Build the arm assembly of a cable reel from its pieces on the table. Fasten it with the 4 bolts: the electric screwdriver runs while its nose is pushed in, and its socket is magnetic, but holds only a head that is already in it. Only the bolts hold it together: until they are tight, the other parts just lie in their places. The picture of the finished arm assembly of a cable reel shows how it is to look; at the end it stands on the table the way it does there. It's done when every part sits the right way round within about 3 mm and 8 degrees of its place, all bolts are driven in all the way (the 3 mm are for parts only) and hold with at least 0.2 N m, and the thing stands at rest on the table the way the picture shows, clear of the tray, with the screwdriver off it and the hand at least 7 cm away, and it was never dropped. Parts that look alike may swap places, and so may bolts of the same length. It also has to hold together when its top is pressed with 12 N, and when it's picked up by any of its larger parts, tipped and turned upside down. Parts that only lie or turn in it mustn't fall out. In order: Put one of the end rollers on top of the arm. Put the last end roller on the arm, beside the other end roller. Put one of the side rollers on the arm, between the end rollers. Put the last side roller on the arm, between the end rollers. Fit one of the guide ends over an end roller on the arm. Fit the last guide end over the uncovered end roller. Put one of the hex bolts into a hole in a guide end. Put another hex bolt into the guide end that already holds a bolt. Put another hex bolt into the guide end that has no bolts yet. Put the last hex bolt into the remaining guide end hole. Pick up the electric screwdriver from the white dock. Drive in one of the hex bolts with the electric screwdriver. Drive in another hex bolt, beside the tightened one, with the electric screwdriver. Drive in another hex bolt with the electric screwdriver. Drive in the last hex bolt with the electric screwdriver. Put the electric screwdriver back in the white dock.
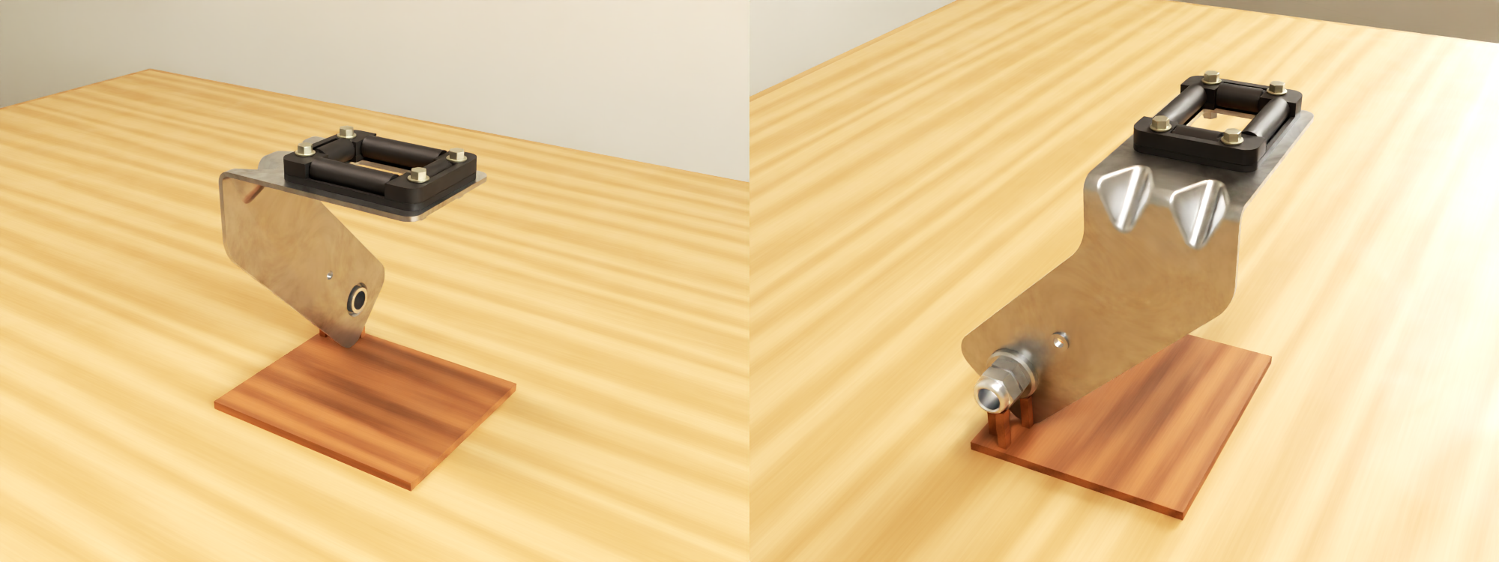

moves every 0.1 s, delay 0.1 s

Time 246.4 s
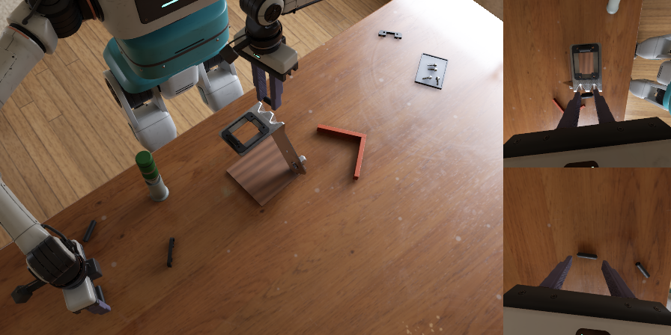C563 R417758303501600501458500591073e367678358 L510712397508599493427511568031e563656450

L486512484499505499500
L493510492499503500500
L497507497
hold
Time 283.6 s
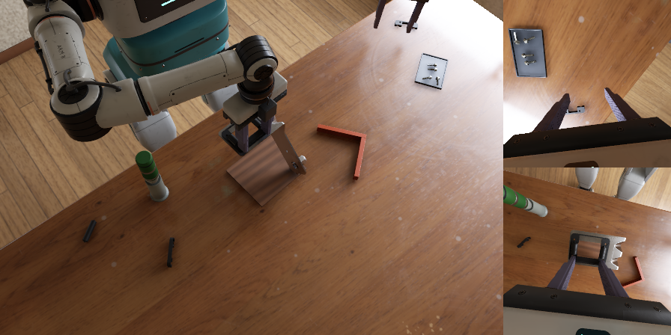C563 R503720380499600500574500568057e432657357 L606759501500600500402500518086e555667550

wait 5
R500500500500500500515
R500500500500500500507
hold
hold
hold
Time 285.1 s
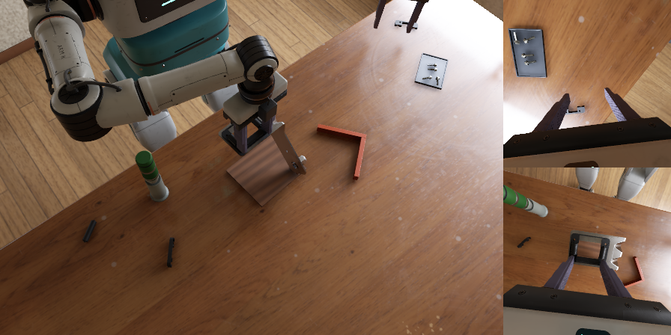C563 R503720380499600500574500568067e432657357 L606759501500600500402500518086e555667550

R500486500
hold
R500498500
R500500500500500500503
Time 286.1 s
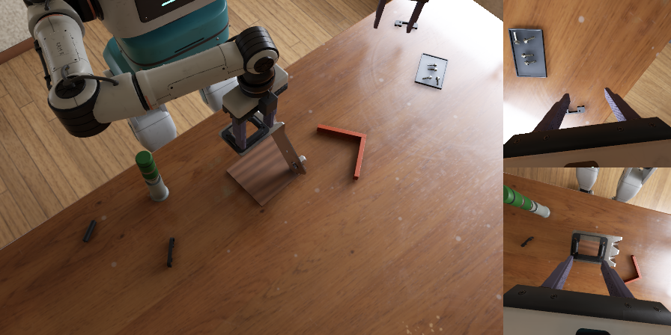C563 R503715380499600500574500568070e432654357 L606759501500600500402500518086e555667550

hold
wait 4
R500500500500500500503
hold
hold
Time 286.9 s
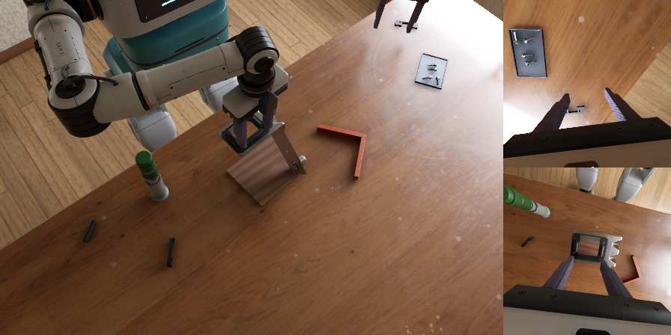C563 R503715380499600500574500568066e432654357 L606759501500600500402500518086e555667550

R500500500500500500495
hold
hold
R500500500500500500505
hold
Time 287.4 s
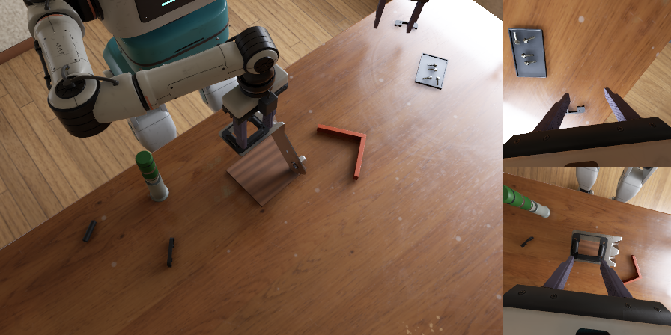C563 R503715380499600500574500568064e432654357 L606759501500600500402500518086e555667550

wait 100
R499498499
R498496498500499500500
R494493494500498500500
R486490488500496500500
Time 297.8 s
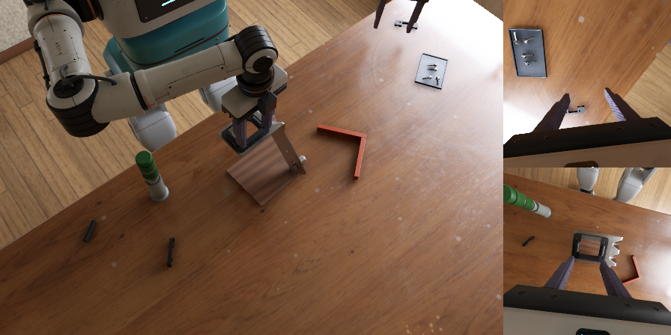C563 R502714379499600500573500569064e432654357 L606759501500600500402500518086e555667550

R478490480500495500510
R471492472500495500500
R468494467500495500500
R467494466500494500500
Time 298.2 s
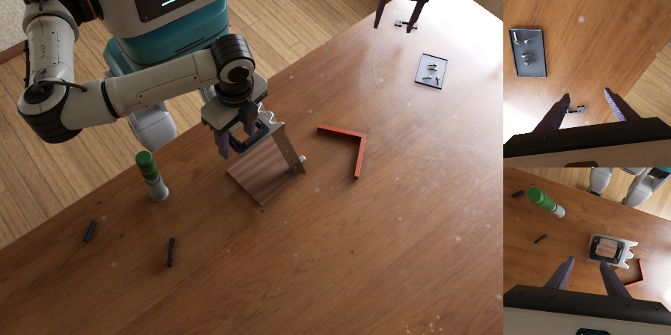C563 R492710369500600500568500574064e422653353 L606759501500600500402500518086e555667550

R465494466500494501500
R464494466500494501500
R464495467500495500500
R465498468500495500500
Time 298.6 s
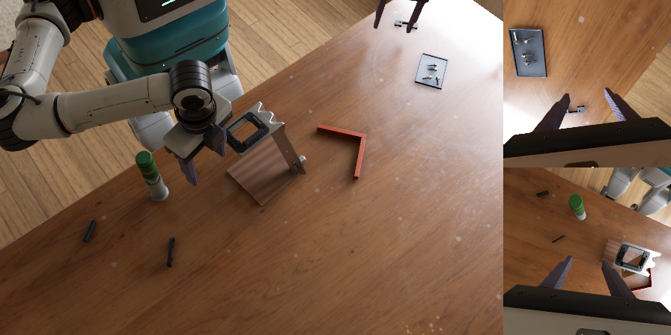C563 R477707354500600500561500579074e405655350 L606759501500600500402500518086e555667550

R465505473500494501500
R463514481500494501500
R461521489500495500500
R460525495500495500500
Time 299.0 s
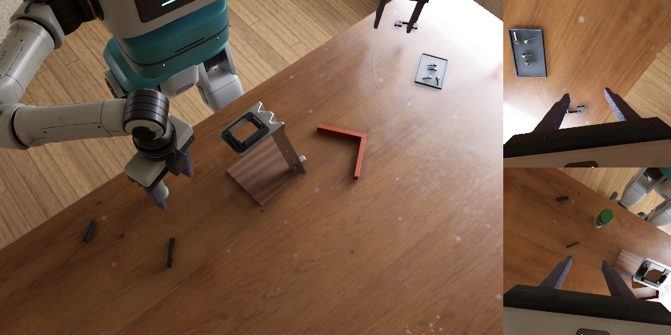C563 R460711344500600501554499584074e389658351 L606759501500600500402500518086e555667550

R461528498499494500500
R461529500500494500500
R461529500500495501500
R462529498500495501500
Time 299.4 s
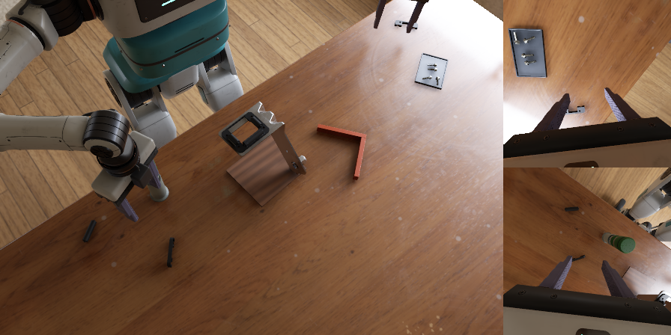C563 R445721343501600500547500588074e371665355 L606759501500600500402500518086e555667550

R462530498500494500500
R461530499500494500500
R461530500500495500500
R462529501500495500500
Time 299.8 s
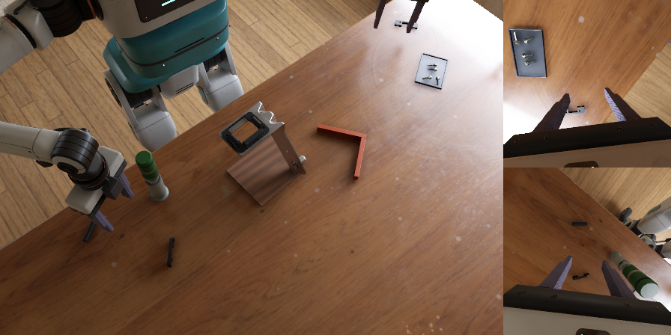C563 R426736342500600500538500592074e356669364 L606759501500600500402500518086e555667550

R462529500500494500500
R461530500500494500500
R464529500500495500500
R471526500500496501500
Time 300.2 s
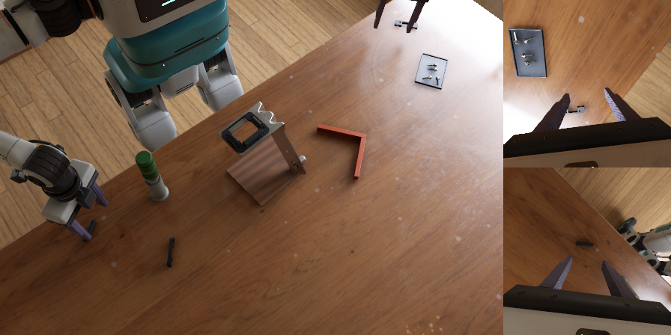C563 R409750342501600500530500595074e343670375 L606759501500600500402500518086e555667550

R481520499
R490514499500499500500
R496508499
hold
